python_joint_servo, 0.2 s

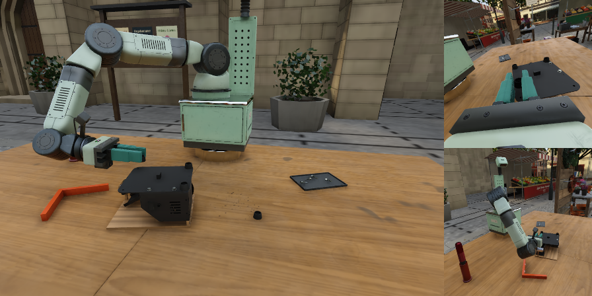R joints 49 80 25 77 29 92 33, 413 -113 137, -18 98 -10, 98 18 0, 20. Camera 934 229 353, -92 -21 -32, -22 97 0
arm.servo_j([0.859, 1.388, 0.436, 1.342, 0.502, 1.610, 0.582])
arm.gripper.move(0.020)

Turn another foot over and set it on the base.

arm.servo_j([0.879, 1.456, 0.434, 1.271, 0.520, 1.665, 0.584])
arm.gripper.move(0.000)
